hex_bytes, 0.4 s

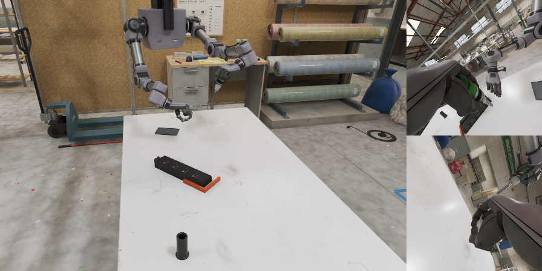R -73 656 1486, 48 80 -36, 86 -35 37, 0, tips 16 41 108, 21 51 110, 5 45 63, -12 43 56, -28 40 51. L 94 449 1553, -42 89 -16, 80 45 39, 28, tips 15 -20 124, 22 -64 125, 5 -63 124, -12 -43 56, -28 -40 51. Base. Camera 831, 1 45 89, 100 -2 0

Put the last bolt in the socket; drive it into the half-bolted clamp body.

7CA9EC81760D74356EFF4800800800800800800800800800800800800800800800800800800800800800DB580080D80D80080080D8007F280D800800800800800800800800800
